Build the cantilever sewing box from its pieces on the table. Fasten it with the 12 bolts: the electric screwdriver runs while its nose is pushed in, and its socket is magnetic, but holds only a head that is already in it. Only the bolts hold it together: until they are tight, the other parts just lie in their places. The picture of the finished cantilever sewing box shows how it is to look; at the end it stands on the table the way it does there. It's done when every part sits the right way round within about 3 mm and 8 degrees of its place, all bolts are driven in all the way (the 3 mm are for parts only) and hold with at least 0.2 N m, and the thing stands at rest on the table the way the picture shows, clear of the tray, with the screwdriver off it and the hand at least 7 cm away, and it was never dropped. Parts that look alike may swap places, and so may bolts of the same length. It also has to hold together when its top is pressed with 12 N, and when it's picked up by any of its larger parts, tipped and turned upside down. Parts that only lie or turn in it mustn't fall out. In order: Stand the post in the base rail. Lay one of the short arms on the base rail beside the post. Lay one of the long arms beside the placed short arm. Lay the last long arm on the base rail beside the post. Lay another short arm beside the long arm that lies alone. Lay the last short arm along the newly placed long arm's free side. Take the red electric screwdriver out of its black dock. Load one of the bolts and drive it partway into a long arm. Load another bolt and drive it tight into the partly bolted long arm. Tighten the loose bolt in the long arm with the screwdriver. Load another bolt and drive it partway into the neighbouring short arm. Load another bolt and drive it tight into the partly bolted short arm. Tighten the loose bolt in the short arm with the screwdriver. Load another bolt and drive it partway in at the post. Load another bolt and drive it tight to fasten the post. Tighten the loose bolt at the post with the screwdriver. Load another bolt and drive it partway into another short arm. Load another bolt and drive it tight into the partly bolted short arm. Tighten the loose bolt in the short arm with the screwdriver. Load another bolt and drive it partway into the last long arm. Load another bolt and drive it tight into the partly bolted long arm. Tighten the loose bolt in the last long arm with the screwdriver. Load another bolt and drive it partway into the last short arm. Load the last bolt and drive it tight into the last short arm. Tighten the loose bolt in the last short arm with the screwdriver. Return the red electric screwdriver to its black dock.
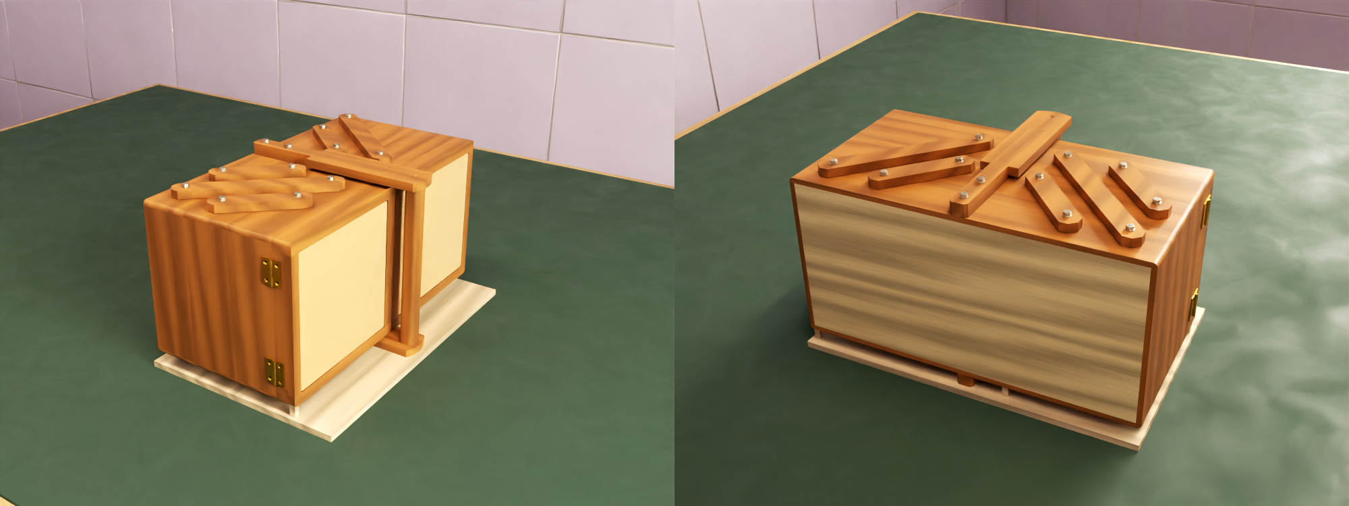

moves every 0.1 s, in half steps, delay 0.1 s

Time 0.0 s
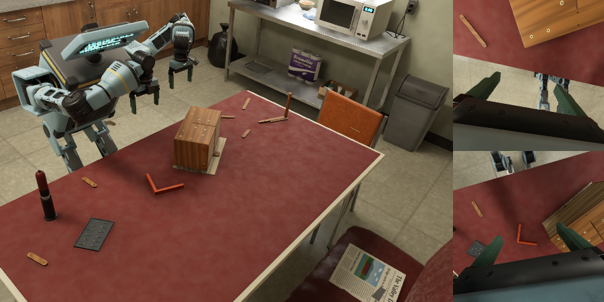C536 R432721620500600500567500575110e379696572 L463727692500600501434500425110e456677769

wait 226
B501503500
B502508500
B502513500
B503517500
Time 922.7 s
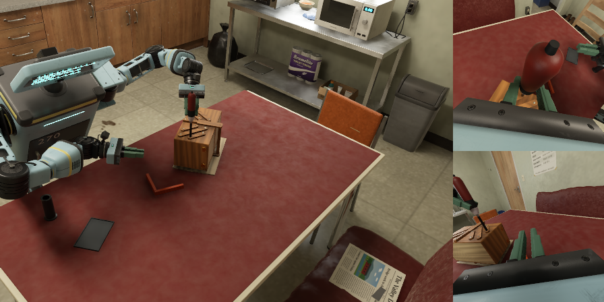C536 R440735558599510507507500400011e349715487 L481721613505567426400500493033e432701712

hold
L501498498
L501488498
L504478501
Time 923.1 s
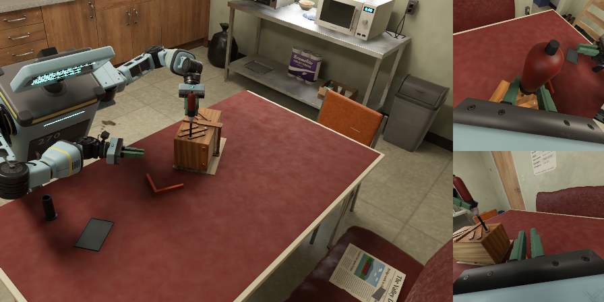C536 R440735558599510507507500400011e349715487 L481721613505567426400500493033e432701712

L511464506
L531464520
L551476534
L555494536
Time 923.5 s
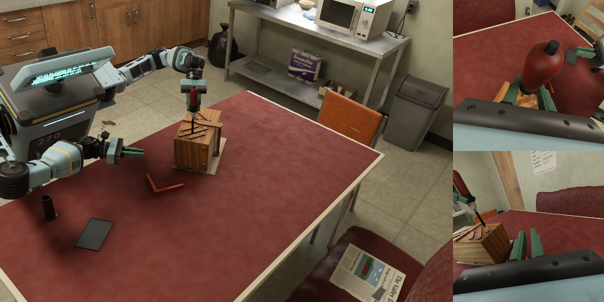C536 R440735558599510507507500400011e349715487 L485715615505568427400500494033e434702711

L544508530
L525516518
L510516508
L504512501
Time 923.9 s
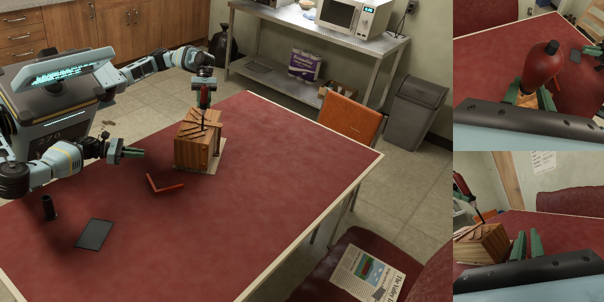C536 R440735558599510507507500400011e349715487 L494716621505567426400500494033e436703709

L501508498
L501506498
L498504499
L498504499
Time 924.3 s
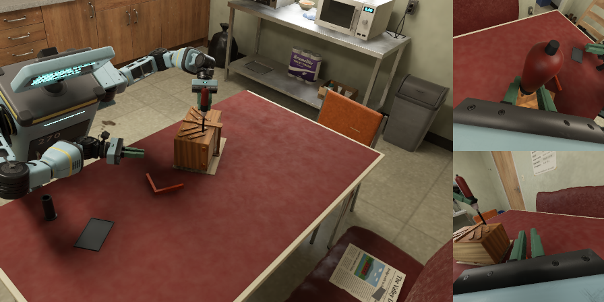C536 R440735558599510507507500400011e349715487 L495719621505568426400500494033e436703710

L500504500
L500508500
L500510500
L501510498
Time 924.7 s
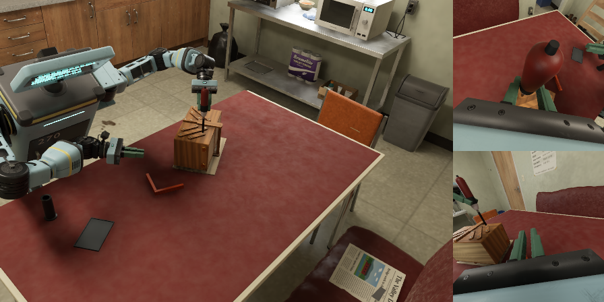C536 R440735558599510507507500400011e349715487 L495719621505567426400500493033e435703710

hold
L502506501
L503506503
hold
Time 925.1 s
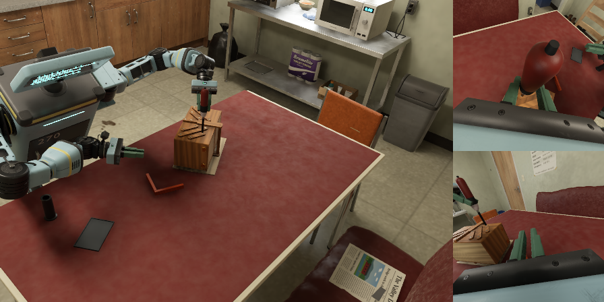C536 R440735558599510507507500400011e349715487 L494719621504567426400500494033e435703710

L501506498
hold
hold
L500506500
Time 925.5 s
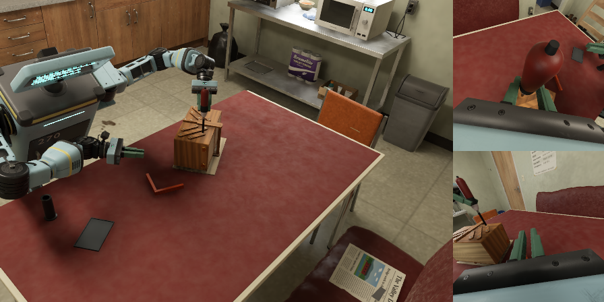C536 R440735558599510507507500400011e349715487 L495720621505567426400500493033e435703710

L500508500
L500510500
hold
L501508498
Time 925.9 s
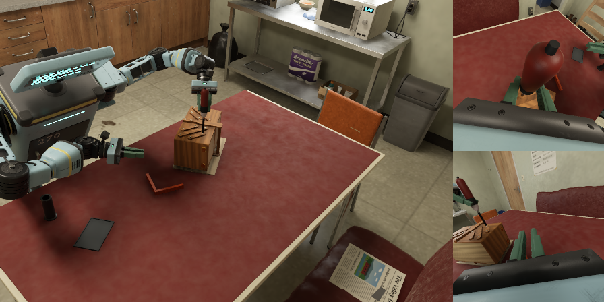C536 R440735558599510507507500400011e349715487 L495720621505567426400501493033e435703710

hold
hold
hold
L500508500
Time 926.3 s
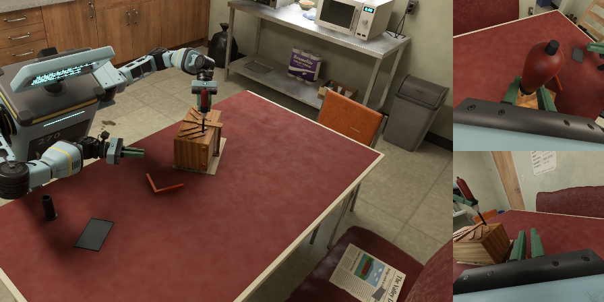C536 R440735558599510507507500400011e349715487 L495720621505567426400501493033e435703710

hold
hold
L501510498
hold
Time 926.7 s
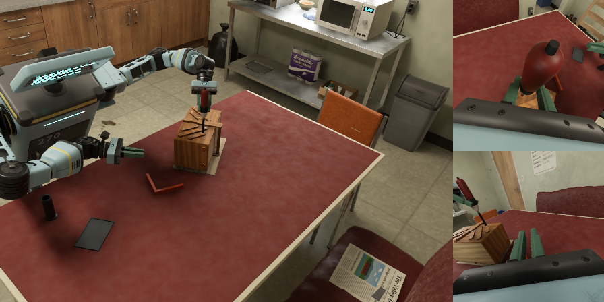C536 R440735558599510507507500400011e349715487 L495720621505567426400501493033e435703710

hold
hold
hold
L499508497
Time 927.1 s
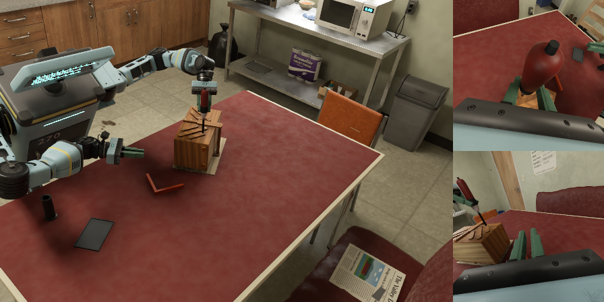C536 R440735558599510507507500400011e349715487 L495720621505567426400501493033e435703710

hold
hold
hold
L501508498
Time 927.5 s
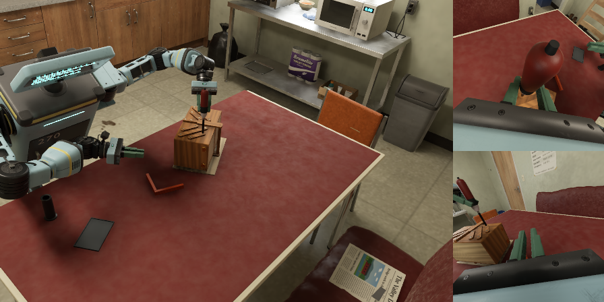C536 R440735558599510507507500400011e349715487 L495720621505567426400501493033e435703710

hold
hold
L500508496
hold
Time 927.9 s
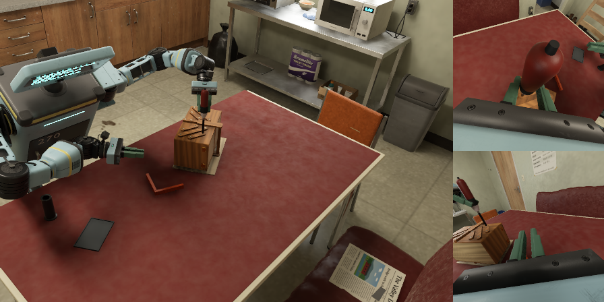C536 R440735558599510507507500400011e349715487 L495721621505567426400501493033e435703710

L501506498
L501506498
L501508498
hold
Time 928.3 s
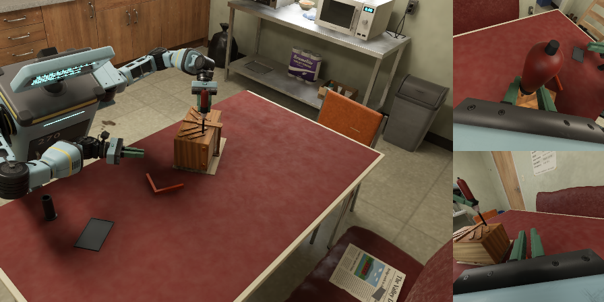C536 R440735558599510507507500400011e349715487 L495721621505567426400501493033e435703710

L499508497
hold
hold
L501508498
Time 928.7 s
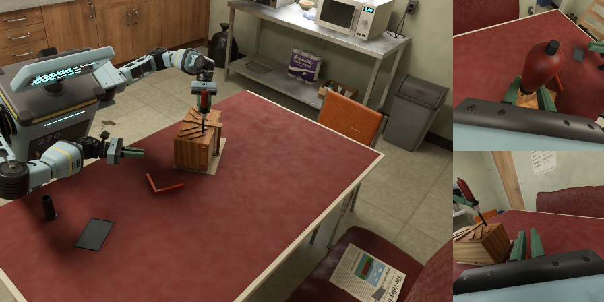C536 R440735558599510507507500400011e349715487 L495721621505567426400501493033e435703710

hold
hold
hold
L501508498
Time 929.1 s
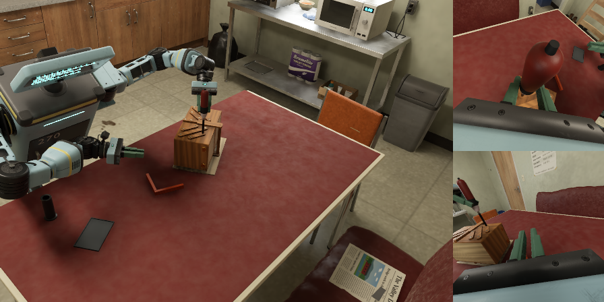C536 R440735558599510507507500400011e349715487 L495721621505567426400501493033e435703710

hold
hold
hold
hold
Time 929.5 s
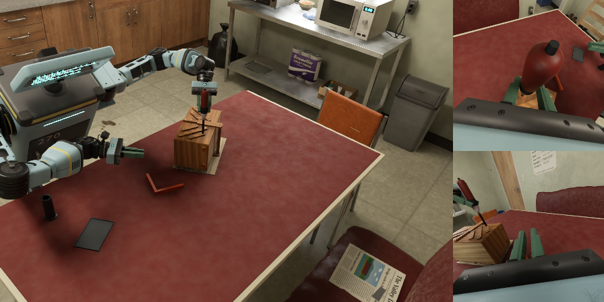C536 R440735558599510507507500400011e349715487 L495721621505567426400500493033e435703710

hold
hold
hold
L501508498
